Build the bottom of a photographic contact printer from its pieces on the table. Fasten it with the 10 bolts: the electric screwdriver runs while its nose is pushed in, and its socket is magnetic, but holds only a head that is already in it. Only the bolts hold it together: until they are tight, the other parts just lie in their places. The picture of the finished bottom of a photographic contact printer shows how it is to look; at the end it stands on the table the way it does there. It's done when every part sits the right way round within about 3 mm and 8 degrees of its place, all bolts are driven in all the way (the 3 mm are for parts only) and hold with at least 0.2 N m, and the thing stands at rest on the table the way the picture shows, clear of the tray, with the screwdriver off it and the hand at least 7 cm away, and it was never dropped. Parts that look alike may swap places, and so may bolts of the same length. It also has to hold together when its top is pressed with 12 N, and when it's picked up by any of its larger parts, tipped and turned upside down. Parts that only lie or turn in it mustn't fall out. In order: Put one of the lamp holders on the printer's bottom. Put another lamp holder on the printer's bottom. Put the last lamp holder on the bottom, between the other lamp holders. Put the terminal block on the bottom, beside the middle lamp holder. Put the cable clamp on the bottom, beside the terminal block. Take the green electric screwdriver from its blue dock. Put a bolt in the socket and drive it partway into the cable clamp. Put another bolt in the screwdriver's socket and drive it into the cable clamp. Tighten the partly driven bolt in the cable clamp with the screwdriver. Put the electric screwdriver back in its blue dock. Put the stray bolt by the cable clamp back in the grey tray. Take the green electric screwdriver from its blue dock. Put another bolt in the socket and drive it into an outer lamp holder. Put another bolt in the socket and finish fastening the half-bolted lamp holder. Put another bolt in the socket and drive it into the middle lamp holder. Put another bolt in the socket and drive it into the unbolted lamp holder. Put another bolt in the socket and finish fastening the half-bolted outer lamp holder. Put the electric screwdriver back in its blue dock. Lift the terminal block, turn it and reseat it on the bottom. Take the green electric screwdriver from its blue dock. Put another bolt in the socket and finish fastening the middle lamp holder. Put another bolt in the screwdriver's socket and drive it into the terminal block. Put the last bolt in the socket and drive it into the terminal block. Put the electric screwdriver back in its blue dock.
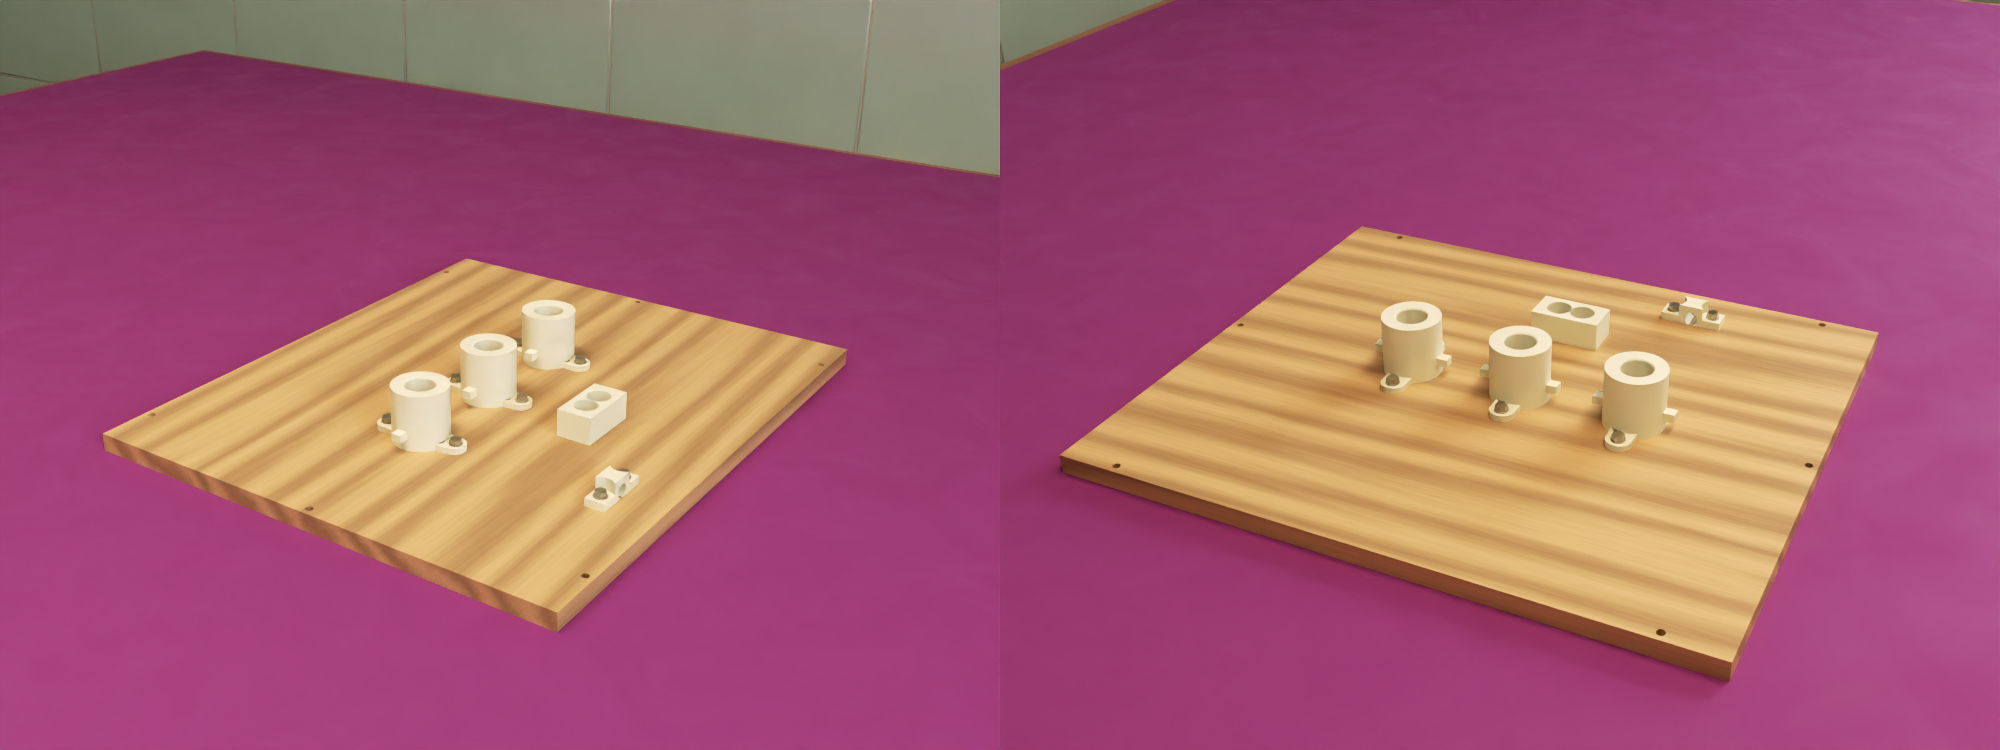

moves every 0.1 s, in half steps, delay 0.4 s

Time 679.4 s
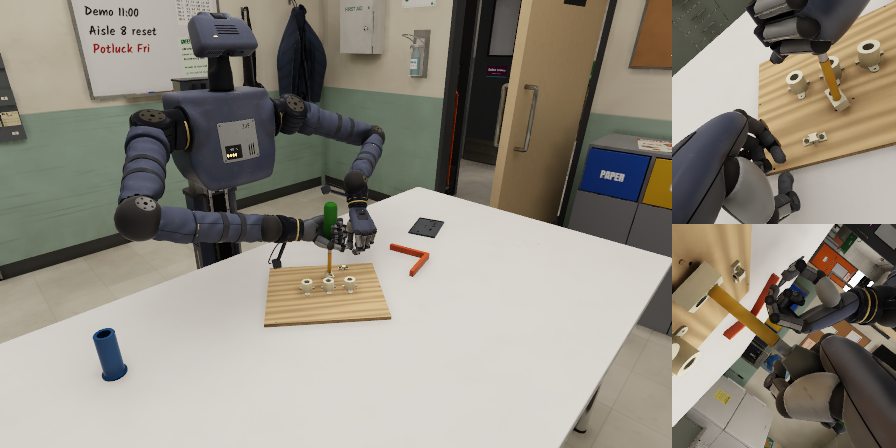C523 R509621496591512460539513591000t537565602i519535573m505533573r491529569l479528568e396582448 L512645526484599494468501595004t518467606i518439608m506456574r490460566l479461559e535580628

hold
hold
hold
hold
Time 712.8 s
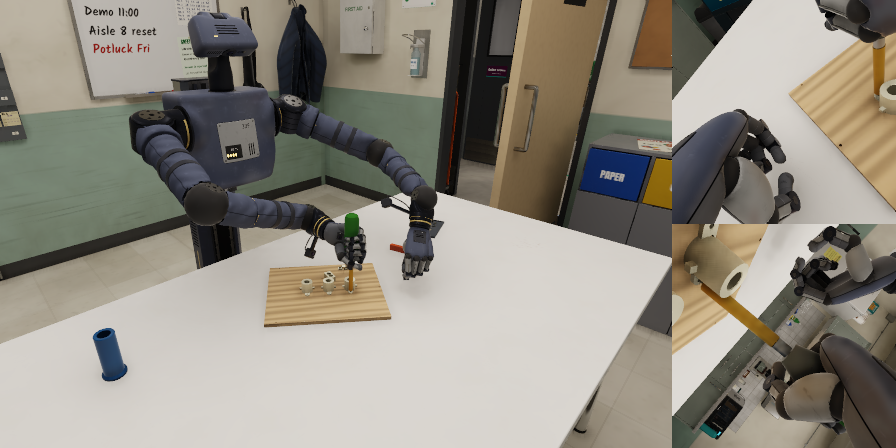C523 R510622468513508401598515514000t537563603i520534573m506533572r491528569l479528568e427580462 L545646491483599502510500600004t518467606i518439608m506456574r490460566l479461559e537585589

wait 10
Rr498514482
hold
hold
hold
hold
hold
Ri502511483
hold
hold
hold
Rr498514481
hold
Rl498513478
hold
hold
hold
hold
hold
Rl499513478
hold
hold
Rr499514481
hold
hold
R500504500
R499508498
R499508498500500500500
R499508498
hold
Rm499510484
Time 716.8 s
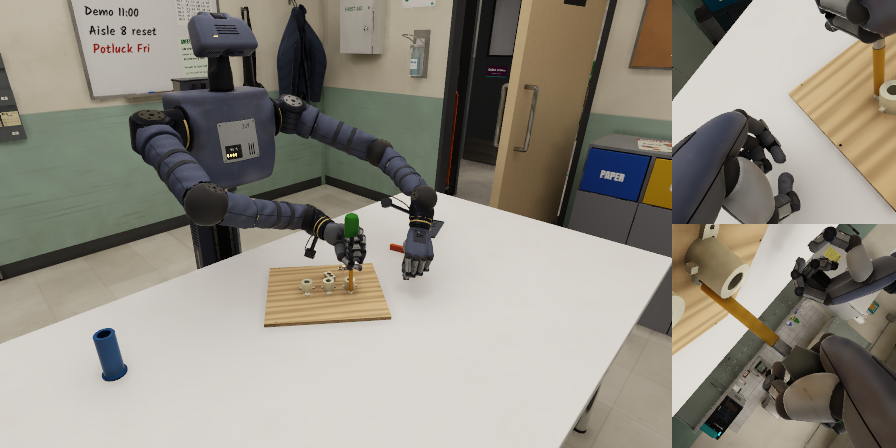C523 R510622468513509401598515514000t537563603i520534573m506533572r491528569l479528568e427580462 L545645492483599502510500600004t518467606i518439608m506456574r490460566l479461559e537585589

Rt497503499
Rt497503498
Rt498502499
R500506500i502511483
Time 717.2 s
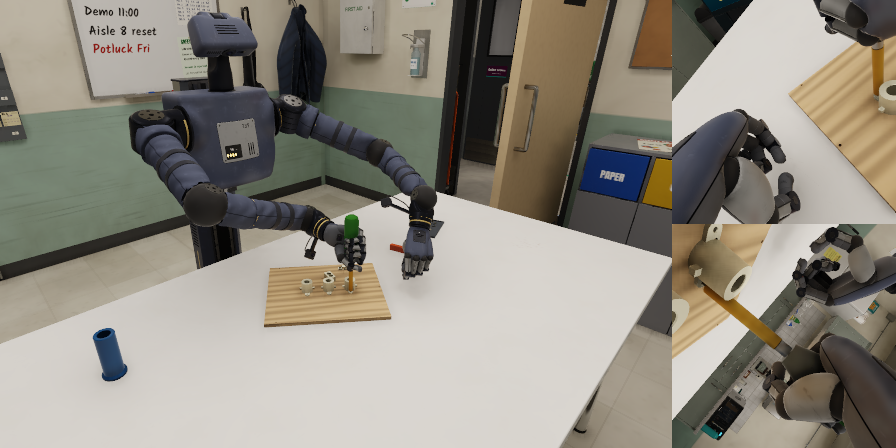C523 R510622468513509401598515514000t537563603i520534573m506533572r491528569l479528568e427581462 L545645492483599501509500600004t518467606i518439608m506456574r490460566l479461559e537585589

hold
Rm500510484
R500506500
hold
